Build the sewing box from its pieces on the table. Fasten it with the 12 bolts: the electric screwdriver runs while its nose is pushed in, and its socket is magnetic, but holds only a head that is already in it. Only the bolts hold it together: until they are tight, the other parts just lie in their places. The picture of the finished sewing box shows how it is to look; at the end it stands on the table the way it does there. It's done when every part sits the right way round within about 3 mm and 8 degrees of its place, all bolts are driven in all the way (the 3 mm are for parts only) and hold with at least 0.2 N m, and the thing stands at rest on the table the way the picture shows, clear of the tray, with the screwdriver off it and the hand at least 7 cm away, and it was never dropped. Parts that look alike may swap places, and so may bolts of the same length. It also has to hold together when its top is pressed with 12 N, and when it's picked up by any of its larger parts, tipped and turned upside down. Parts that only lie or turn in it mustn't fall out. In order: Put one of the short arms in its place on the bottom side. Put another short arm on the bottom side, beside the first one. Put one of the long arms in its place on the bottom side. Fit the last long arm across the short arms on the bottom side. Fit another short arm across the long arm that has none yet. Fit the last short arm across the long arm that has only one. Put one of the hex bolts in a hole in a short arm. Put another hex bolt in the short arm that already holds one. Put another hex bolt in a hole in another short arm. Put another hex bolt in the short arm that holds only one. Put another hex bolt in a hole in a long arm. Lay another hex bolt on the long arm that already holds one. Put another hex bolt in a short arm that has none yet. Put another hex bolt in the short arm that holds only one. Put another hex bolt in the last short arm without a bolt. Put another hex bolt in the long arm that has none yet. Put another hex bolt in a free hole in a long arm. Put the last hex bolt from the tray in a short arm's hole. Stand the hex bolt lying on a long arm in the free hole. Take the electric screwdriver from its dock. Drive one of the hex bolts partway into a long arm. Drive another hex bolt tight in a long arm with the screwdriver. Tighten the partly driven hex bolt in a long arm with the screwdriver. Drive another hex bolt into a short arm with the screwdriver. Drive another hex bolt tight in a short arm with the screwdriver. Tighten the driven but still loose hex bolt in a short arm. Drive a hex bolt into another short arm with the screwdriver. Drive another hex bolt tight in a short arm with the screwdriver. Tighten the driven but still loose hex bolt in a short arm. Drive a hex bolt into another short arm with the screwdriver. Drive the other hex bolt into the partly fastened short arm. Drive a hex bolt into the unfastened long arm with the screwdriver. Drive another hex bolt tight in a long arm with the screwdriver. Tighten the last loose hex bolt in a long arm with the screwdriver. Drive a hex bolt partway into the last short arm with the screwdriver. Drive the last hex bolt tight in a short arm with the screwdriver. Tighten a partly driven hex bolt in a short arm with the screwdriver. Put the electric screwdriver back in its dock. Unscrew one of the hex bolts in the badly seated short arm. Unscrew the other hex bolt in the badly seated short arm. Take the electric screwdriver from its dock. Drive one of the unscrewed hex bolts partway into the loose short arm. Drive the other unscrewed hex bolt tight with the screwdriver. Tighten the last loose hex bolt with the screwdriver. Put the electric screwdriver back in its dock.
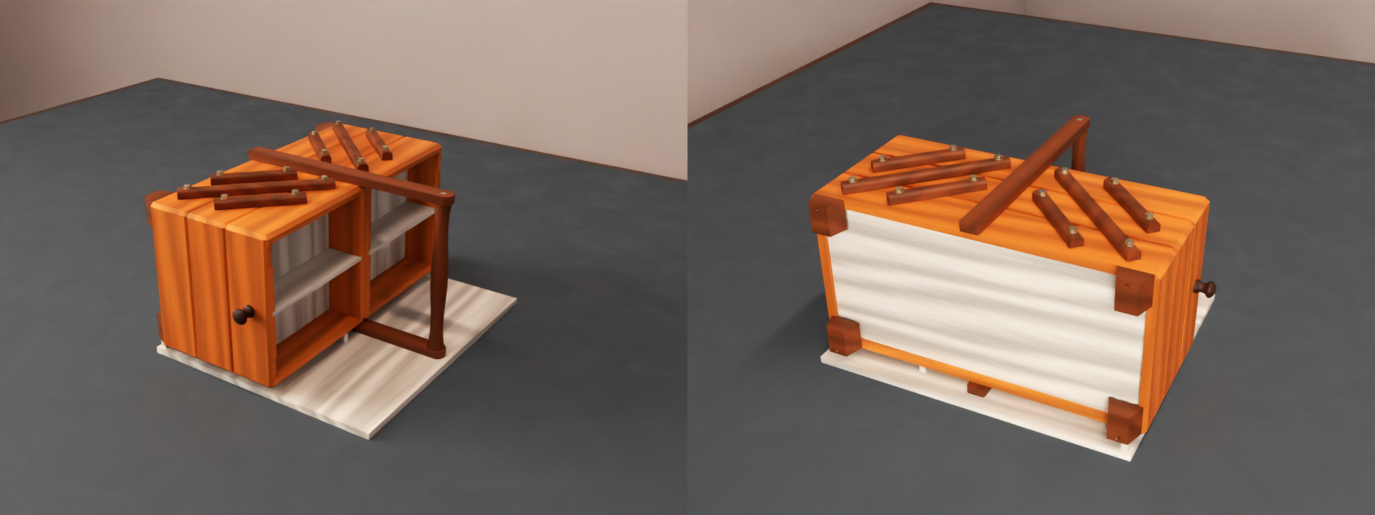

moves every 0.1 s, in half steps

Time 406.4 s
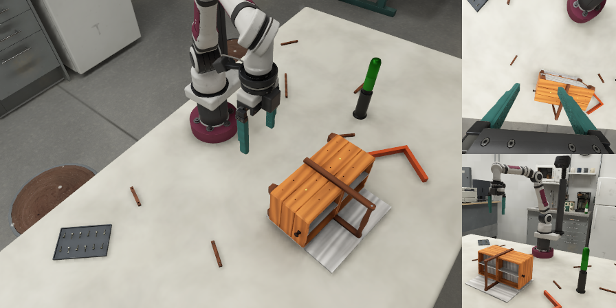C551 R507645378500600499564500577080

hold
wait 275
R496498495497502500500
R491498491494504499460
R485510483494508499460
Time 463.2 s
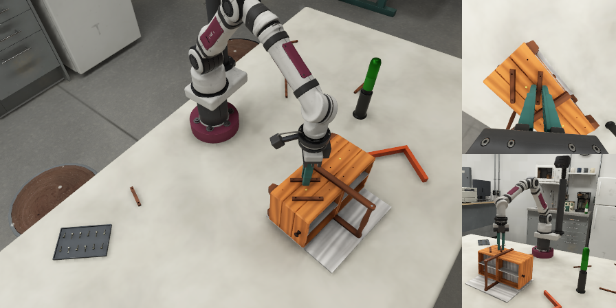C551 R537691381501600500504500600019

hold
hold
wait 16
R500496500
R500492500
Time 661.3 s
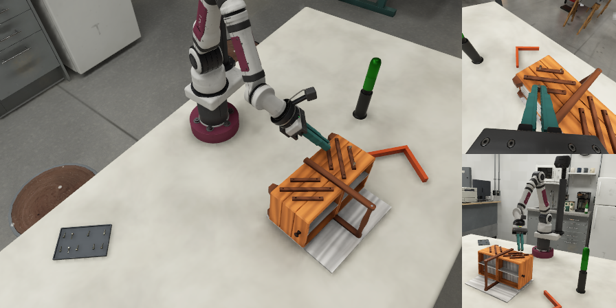C551 R555687405571570492496493400006

hold
hold
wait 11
R498504501
R498508501
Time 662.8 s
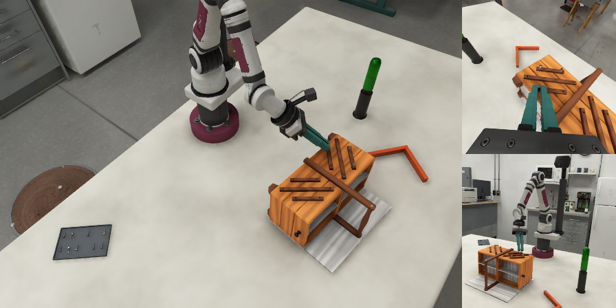C551 R555687405571570492496493400006

R498508501502500499500
R497506500503500498500
R497504500
R500504500
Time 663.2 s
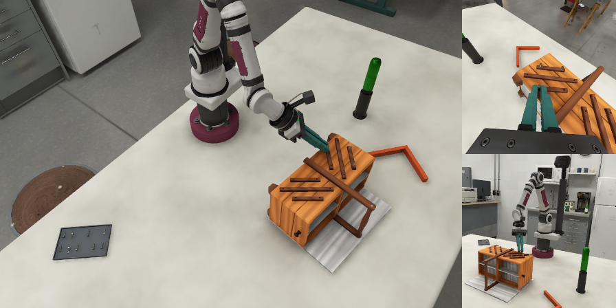C551 R555688405572569493496494400006

R501502502
hold
hold
hold
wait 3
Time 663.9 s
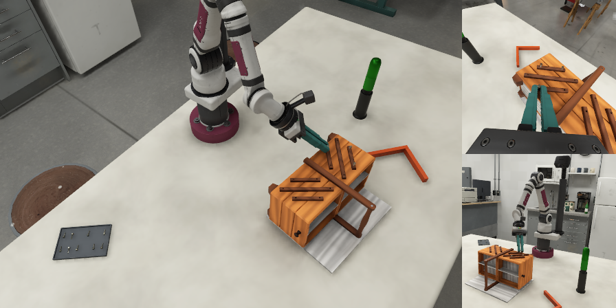C551 R555688405572569493496494400006

hold
hold
hold
hold
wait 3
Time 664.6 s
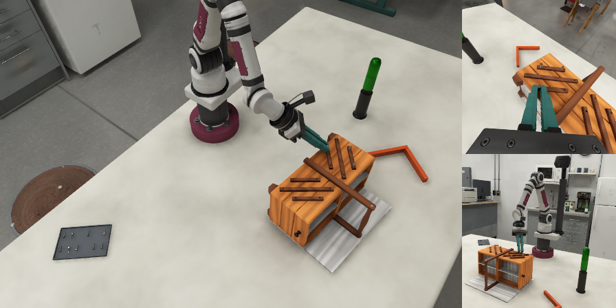C551 R555688405572569493496494400006

R502500499496500501500
R502500499490500500500
hold
hold
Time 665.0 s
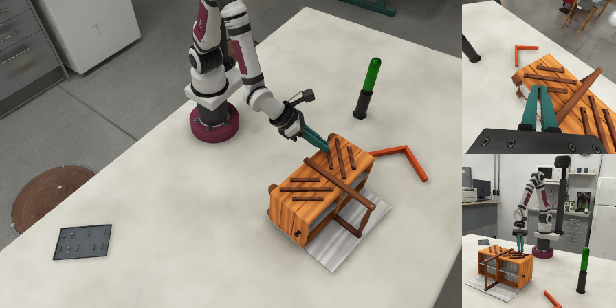C551 R555688405572569490496490401006

hold
hold
hold
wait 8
R500500500498500501504
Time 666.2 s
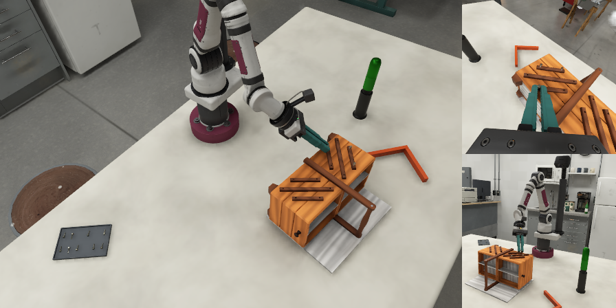C551 R555688405572569490496490401006

hold
hold
hold
hold
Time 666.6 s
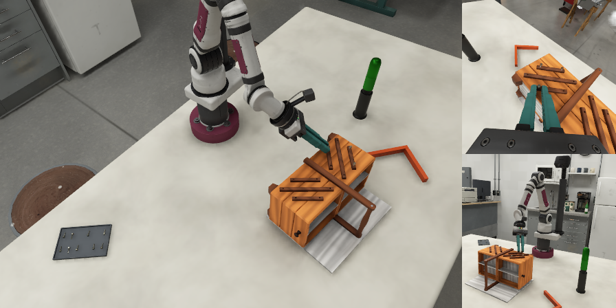C551 R555688405572569489496489401010

hold
hold
hold
hold
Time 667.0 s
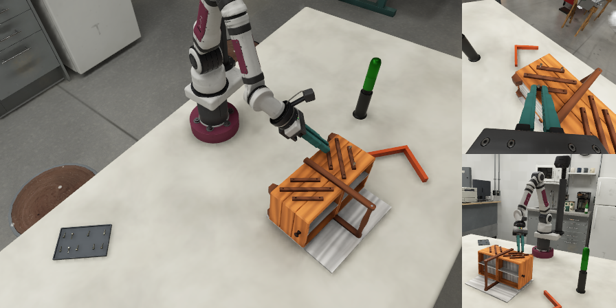C551 R555688405572569489496489401010

hold
hold
hold
hold
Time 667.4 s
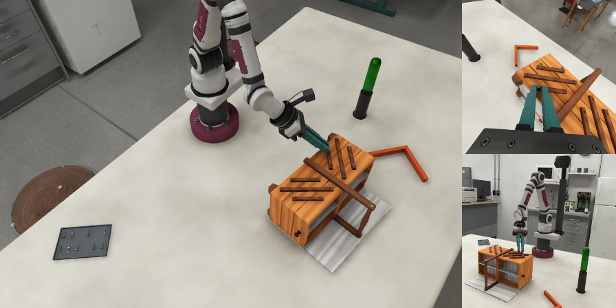C551 R555688405572569489496489401010

hold
hold
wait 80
R500498500
R500494500
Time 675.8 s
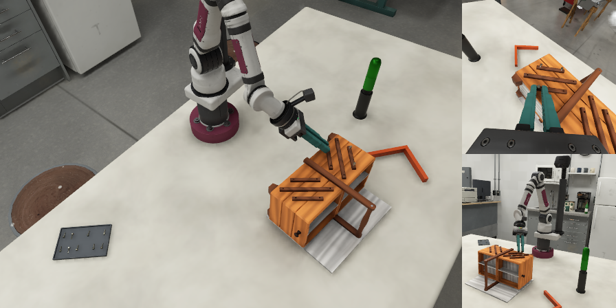C551 R555688405572569489496489401010

R500488500
R498484501
R494478492496498501500
R489472478490496500500
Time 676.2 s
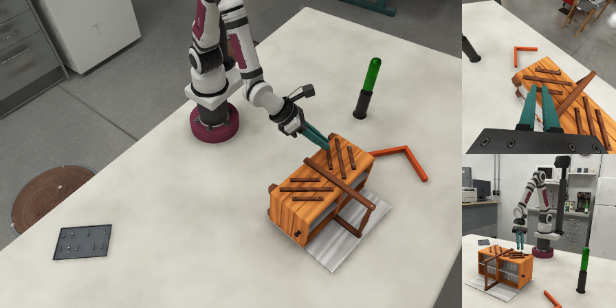C551 R554684404572569488497487401010

R481472460481494501500
R472474441472492503500
R462480424467492506500
R450490413465490510500
